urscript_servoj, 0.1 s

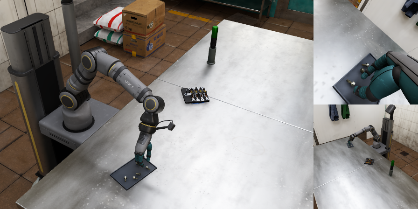R joints -9 25 -17 85 -30 66 102, 529 -137 35, 12 2 -99, -8 -100 -3, 10, tips 13 23 104, 13 55 105, 6 37 62. Torso joints 309. Base. Camera 998 -835 949, -41 68 -61, 85 52 1
servoj([-0.1503, 0.4427, -0.3001, 1.4797, -0.5304, 1.1572, 1.7728])
rq_move(224)
set_thumb([0.013, 0.023, 0.104])
set_index([0.013, 0.055, 0.105])
set_middle([0.006, 0.037, 0.062])
set_torso([0.309])
set_base([0.000, 0.000, 0.0000])

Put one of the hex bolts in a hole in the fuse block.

servoj([-0.1515, 0.4436, -0.3004, 1.4853, -0.5328, 1.1510, 1.7762])
set_thumb([0.013, 0.024, 0.104])
